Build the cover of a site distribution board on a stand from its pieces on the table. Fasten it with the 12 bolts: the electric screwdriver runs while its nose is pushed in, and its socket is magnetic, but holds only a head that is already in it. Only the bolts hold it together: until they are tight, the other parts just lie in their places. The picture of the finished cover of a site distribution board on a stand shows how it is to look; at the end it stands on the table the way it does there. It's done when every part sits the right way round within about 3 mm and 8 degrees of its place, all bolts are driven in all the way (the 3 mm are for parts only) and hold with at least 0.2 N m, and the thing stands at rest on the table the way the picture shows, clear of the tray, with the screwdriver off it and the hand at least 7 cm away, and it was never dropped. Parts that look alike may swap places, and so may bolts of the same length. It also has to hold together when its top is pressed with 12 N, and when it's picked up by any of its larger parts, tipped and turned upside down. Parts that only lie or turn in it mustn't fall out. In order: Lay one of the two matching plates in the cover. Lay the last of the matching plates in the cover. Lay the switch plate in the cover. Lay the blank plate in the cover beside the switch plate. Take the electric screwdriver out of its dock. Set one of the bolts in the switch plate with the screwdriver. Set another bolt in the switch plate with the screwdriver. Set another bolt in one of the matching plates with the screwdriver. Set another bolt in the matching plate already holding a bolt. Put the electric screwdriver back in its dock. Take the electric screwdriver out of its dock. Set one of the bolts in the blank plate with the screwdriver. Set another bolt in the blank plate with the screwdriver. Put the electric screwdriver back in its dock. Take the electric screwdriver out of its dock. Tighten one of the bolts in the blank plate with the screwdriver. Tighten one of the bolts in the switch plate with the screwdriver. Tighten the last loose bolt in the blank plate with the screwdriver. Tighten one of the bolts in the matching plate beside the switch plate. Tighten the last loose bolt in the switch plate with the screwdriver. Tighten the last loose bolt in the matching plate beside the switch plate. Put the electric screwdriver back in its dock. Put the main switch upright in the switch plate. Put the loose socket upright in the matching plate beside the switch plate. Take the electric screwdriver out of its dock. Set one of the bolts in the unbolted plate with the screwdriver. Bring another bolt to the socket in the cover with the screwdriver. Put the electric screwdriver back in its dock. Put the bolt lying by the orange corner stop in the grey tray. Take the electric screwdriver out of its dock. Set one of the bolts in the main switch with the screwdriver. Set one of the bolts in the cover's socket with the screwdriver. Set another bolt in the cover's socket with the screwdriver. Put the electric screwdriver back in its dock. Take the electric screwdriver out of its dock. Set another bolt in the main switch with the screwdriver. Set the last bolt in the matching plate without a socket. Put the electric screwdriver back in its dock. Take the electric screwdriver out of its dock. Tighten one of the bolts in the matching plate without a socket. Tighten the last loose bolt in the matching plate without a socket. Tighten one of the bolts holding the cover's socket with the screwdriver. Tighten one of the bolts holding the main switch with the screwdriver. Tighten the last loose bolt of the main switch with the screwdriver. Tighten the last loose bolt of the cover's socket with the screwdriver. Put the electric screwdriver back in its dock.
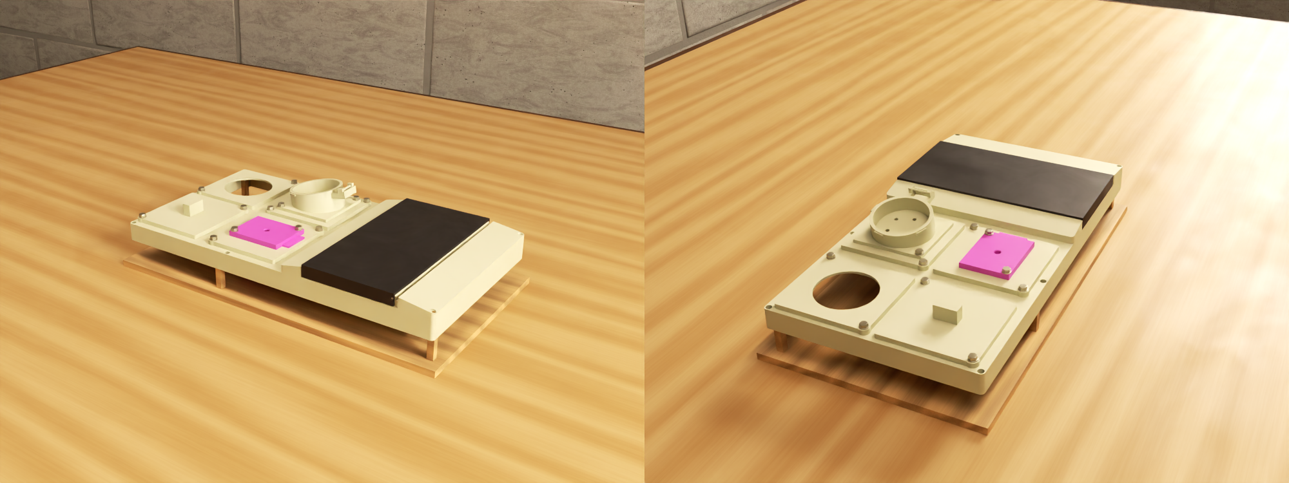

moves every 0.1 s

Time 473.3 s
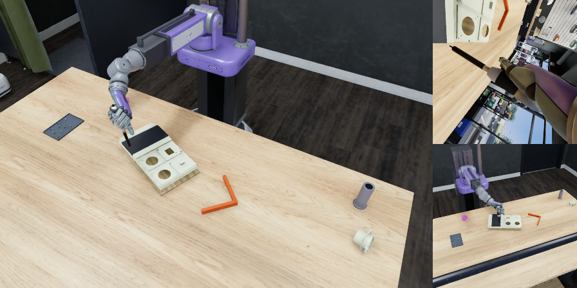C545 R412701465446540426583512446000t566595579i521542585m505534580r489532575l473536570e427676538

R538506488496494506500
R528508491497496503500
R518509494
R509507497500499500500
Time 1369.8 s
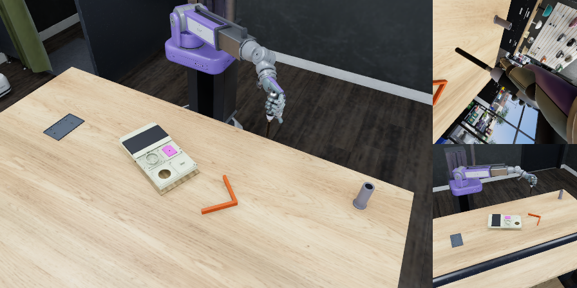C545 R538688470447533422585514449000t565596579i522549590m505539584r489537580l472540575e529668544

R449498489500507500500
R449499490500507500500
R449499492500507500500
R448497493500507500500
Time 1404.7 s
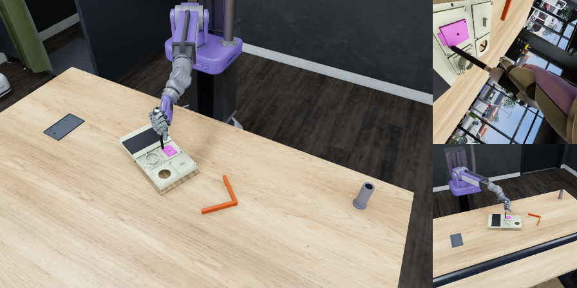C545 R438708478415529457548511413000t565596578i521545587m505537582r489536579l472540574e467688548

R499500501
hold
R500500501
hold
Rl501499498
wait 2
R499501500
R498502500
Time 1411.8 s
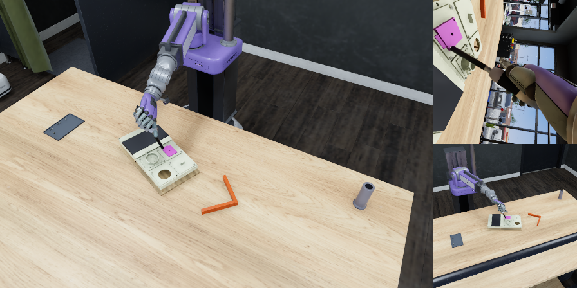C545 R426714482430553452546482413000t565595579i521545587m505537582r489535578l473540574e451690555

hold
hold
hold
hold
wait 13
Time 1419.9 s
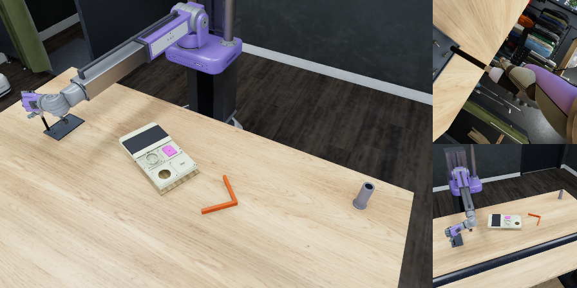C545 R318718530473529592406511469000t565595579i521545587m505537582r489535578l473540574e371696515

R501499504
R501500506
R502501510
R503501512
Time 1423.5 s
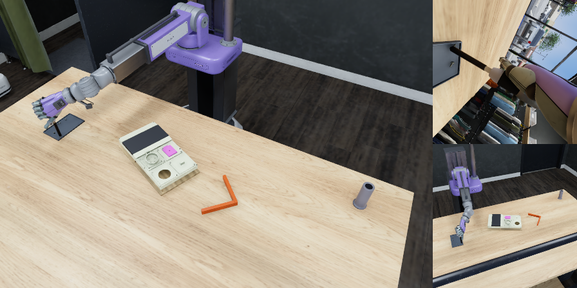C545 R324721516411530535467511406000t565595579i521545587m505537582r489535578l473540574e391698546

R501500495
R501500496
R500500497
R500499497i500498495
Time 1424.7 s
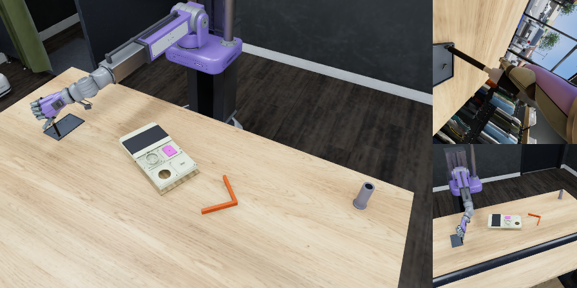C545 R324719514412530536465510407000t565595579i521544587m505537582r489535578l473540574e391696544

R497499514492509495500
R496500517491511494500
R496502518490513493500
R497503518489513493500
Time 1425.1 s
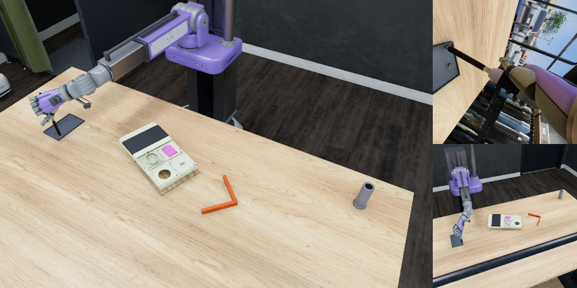C545 R323720521421542544452502412000t565595579i521544587m505537582r489535578l473540574e389694545

R498503519489513493500
R500504519490513493500
R501505517490513494500
R502506517489513494500
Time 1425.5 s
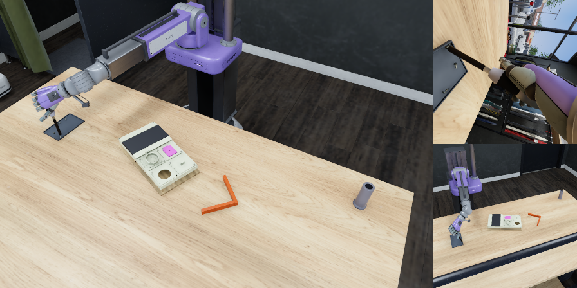C545 R323723529434556551436494423000t565595579i521544587m505537582r489535578l473540574e387693547

R502507517489513493500
R503507517490513493500
R504508517490513493500
R505509516489513493500
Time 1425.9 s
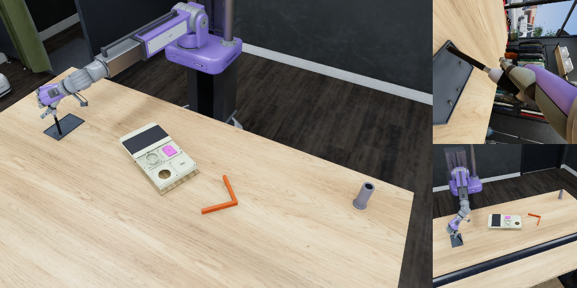C545 R325727536450569552422490438000t565595579i521544587m505537582r489535578l473540574e385692550

R506509514489513493500
R507509513490513494500
R507510514490513493500
R507510513489513493500
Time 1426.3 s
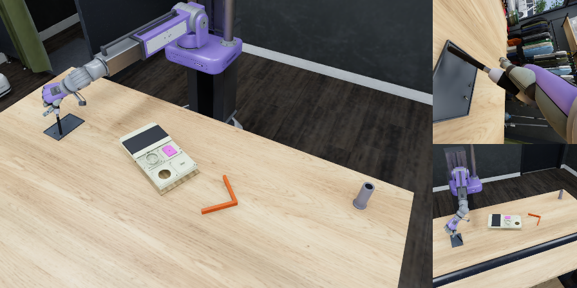C545 R328733541467581548411490456000t565595579i521544587m505537582r489535578l473540574e384692552

R508510512489513493500
R509510511490512494500
R510510510490512494500
R511511509489513493500
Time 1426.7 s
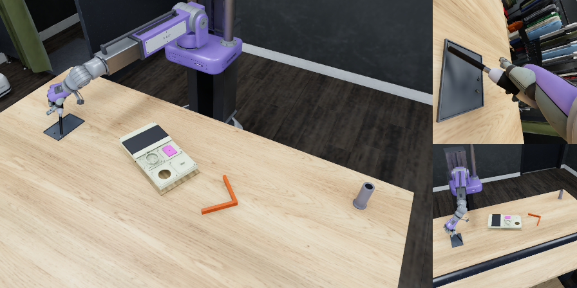C545 R332738545483590540403493475000t565595579i521544587m505537582r489535578l473540574e383693556

R511513509489513493500
R511513508489513493500
R511513507490512494500
R510510505492510495500
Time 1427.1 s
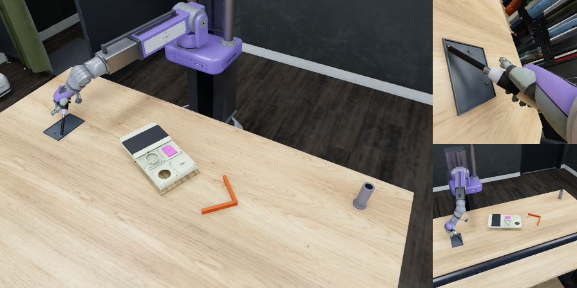C545 R337745548498596527400499494000t565595579i521544587m505537582r489535578l473540574e383695559

R507507503494507496500
R504503502496504497500
hold
R501498501
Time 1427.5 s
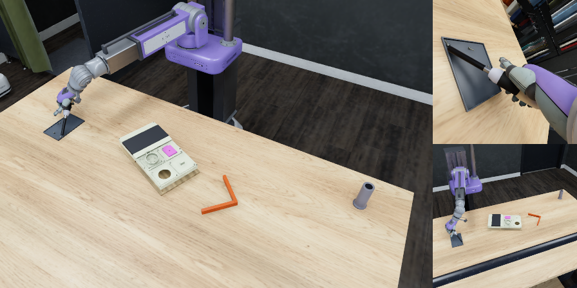C545 R340747549504598521400503501000t565595579i521544587m505537582r489535578l473540574e383696561

hold
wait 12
R500499501
R498500500500501501500
R497501499500502501500
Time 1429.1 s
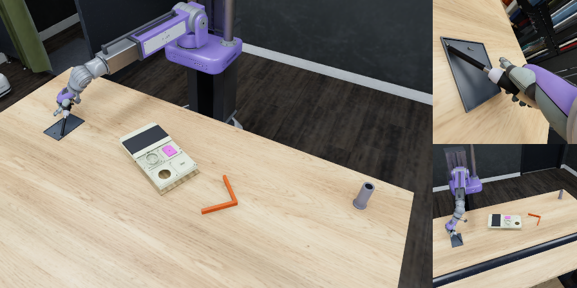C545 R339748548503598522400503502000t565595579i521544587m505537582r489535578l473540574e382696560

R498502498
R500501498
R500500498
R499500498
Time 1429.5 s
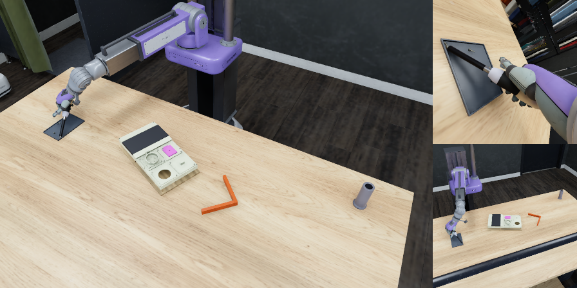C545 R339748547503598521400502503000t565595579i521544587m505537582r489535578l473540574e382697559

R499500498
R501501498500502500500
R506504499498505500500
R510507499496508501500
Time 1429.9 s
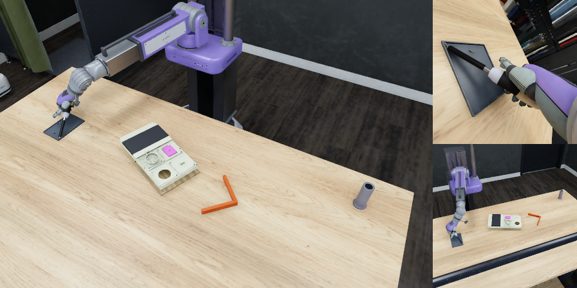C545 R340750546504598518400502508000t565596579i521544587m505536582r489535578l473540574e382697558

R512510498495509501500
R511511497495509501500m500499495
R508511497495507501500
R505510497496505501500
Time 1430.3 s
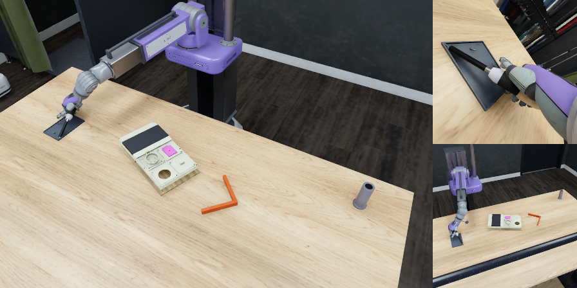C545 R344754545503600507402501519000t565596579i521544586m505536582r489535578l473540574e387701559

R503508498497502501500
R501507498499500500500
R500506498500500500500
R499505498500500500500i500498496
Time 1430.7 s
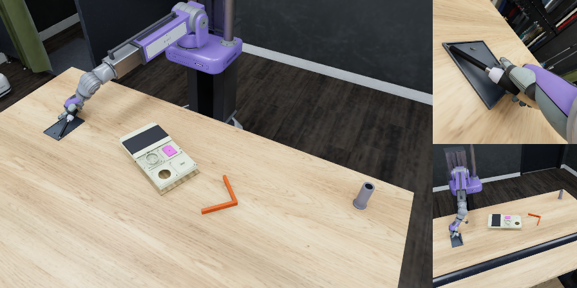C545 R345756545501600501402501521000t565596578i521544586m505536582r489535578l473540574e388703561

R500505498500500500500m500499495
hold
hold
R499501498
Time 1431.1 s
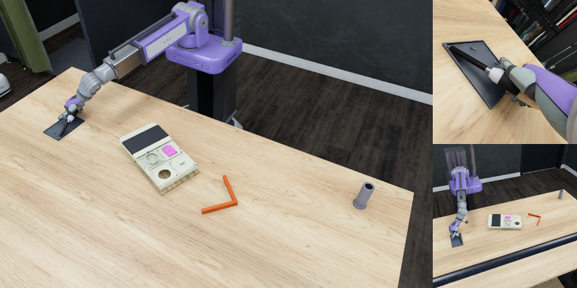C545 R345757545500600499402501521000t565596578i521544586m505536582r489535578l473540574e389704563

hold
hold
hold
hold
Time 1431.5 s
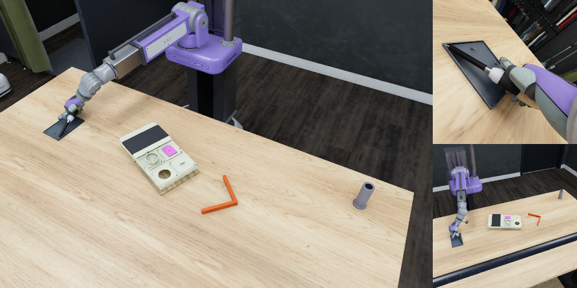C545 R345757545500600499402501521000t565596578i521544586m505536582r489535578l473540575e388704562

R499500499
R499496501504499499500
R499492502505499498500
R499490501506500498500
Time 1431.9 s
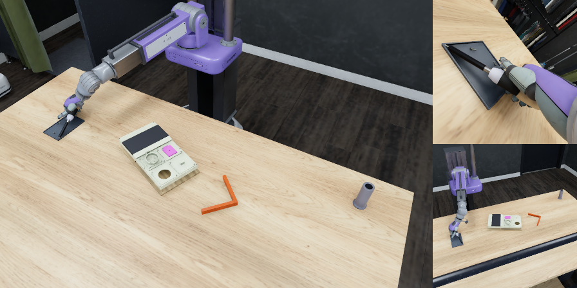C545 R344755545502600503402501520000t565596579i521544587m505536582r489535578l473540574e388702562

R499489502506500498500
R498489504506499499500
R496488506506498499500
R495483508508496498500
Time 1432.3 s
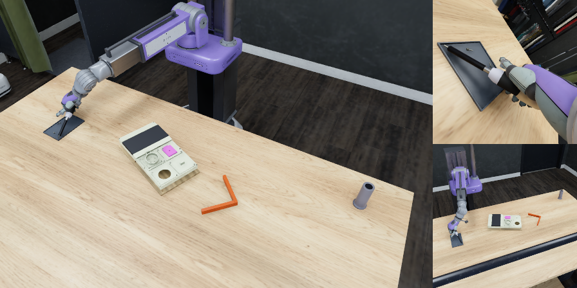C545 R343750547504599512402501518000t565595579i521544587m505536582r489535578l473540574e386699560

R495478508509494498500
R496480507508495498500
R498485505506497499500
R500492503
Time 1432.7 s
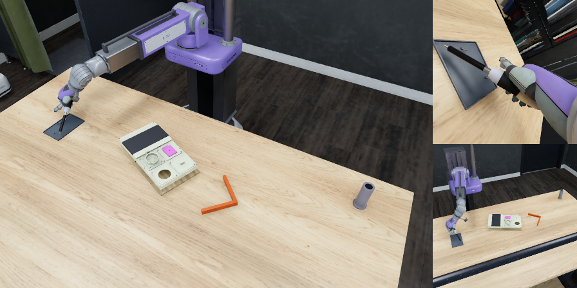C545 R342743550505597523401502512000t565595579i521544587m505536582r489535578l473540574e384693558

hold
hold
hold
hold
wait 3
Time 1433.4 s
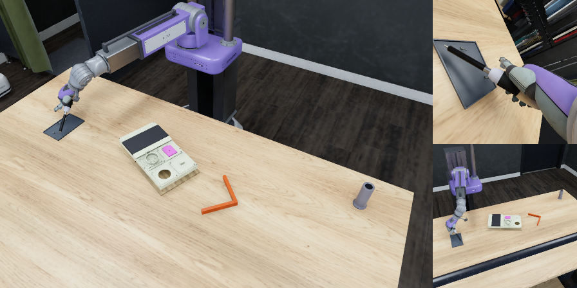C545 R342743550505597523401502512000t565595579i521544587m505536582r489535578l473540574e384693558

hold
hold
hold
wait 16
R500498500
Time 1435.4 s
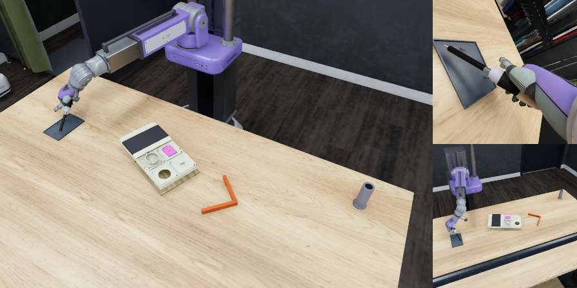C545 R342743550505597523401502512000t565595579i521544587m505536582r489535578l473540574e384693558

R500496500
R500493500500499499500
R501489498500497499500
R503486495500495498500
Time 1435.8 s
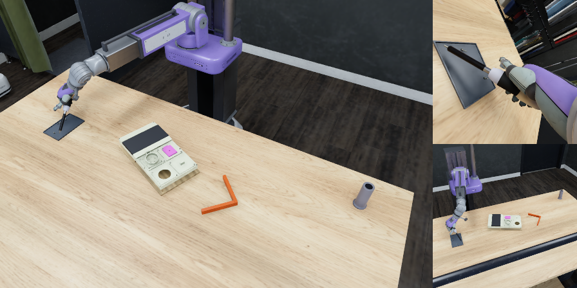C545 R342741549505597523401503510000t565595579i521544587m505536582r489535578l473540574e384691558

R507484492500492497500
R510483489500489496500
R512484486501486496500
R514486484501484495500
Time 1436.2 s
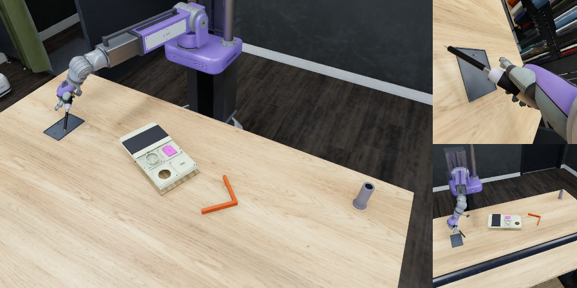C545 R346735544507596526400508495000t565595579i521544587m505536582r489535578l473540574e386684557

R515488483500483495500
R515490483500482495500
R515491483500482495500
R515490483500482496500
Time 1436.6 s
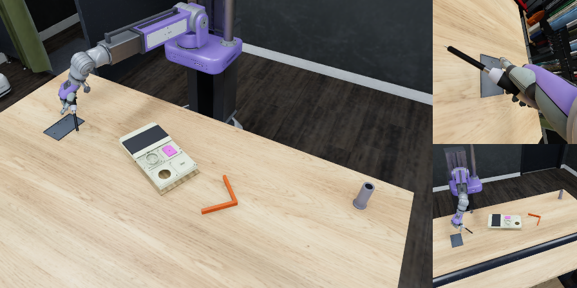C545 R352731537507596529406516469000t565595579i521544587m505536582r489535578l473540574e389680555

R515489484500482496500
R515490484500482496500
R515491484499482497500
R515491484498482498500
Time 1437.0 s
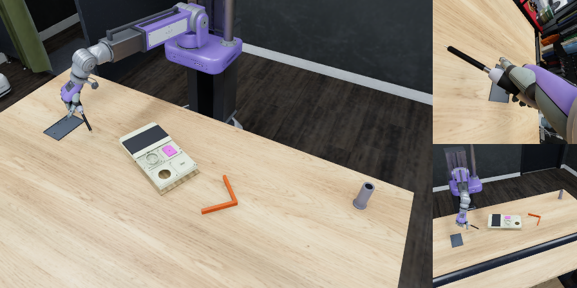C545 R359727529503595531419520445000t565595579i521544587m505536582r489535578l473540574e392676553

R516492484498482498500
R516493483499482499500
R516495483499482499500
R517498484498482499500
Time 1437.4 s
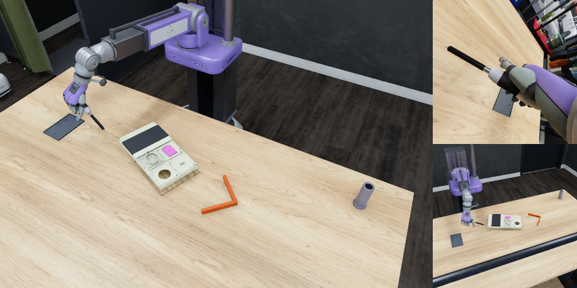C545 R365725522496595529437521425000t565595579i521544587m505536582r489535578l473540574e396674551

R517499484497483500500
R517498483497482501500
R516497483497482501500
R515497484497482501500
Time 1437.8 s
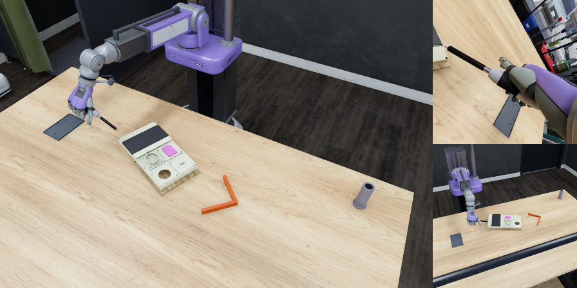C545 R372725514488596524459518410000t565595579i521544587m505536582r489535578l473540574e399674550

R515497484497483502500
R516497484496483503500
R516496484496482503500
R516495483496482503500
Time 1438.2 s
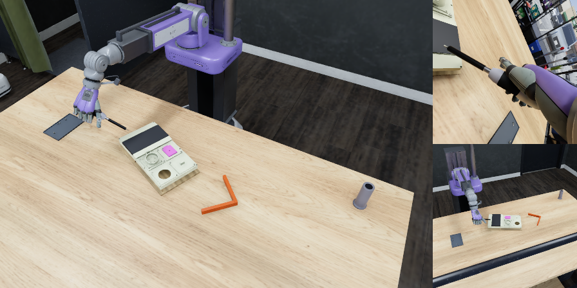C545 R378724506478596516484512402000t565595579i521544587m505536582r489535578l473540574e403675548

R516494483495483504500
R517493483495483504500
R517492485495484505500
R517491485495484505500
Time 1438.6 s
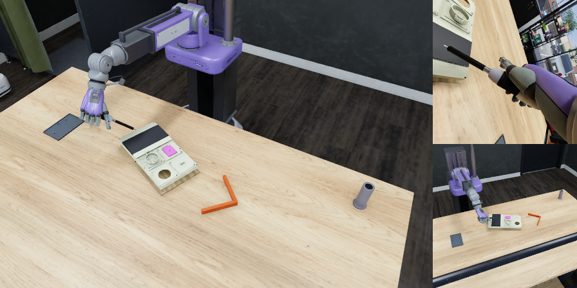C545 R385722498469595503508506400000t565595579i521544587m505536582r489535578l473540574e407675546

R517490485494484506500
R517489484494484506500
R516489485493484506500
R516489485493485507500
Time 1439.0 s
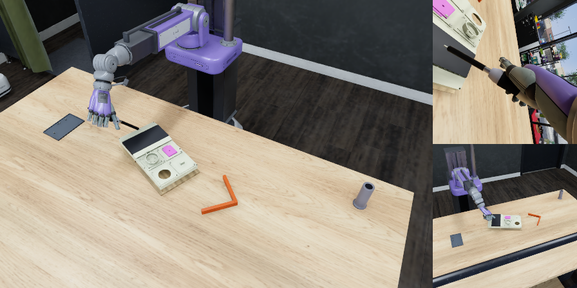C545 R392718490461591486531499405000t565595579i521544587m505536582r489535578l473540574e411674545

R516488486493485508500
R516487486493486508500
R516487486492486508500
R516487486492486508500
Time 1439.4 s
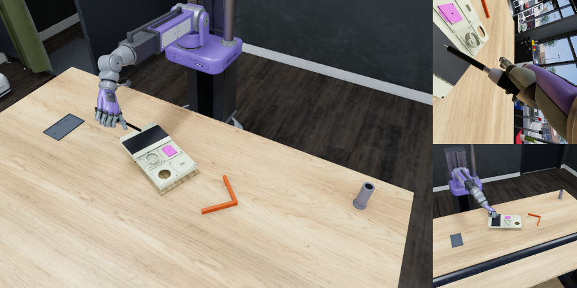C545 R399713483455583468551495414000t565595579i521544587m505536582r489535578l473540574e415674544

R516487486492487509500
R517486486491487510500
R517486486491488510500
R516487486491488511500
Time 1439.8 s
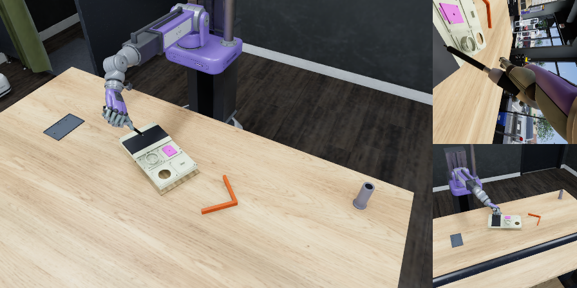C545 R406707475451571450567494426000t565595579i521544587m505536582r489535578l473540574e419674543

R516488486491489511500
R516489487490490511500
R516489489490490511500
R517489489490491512500
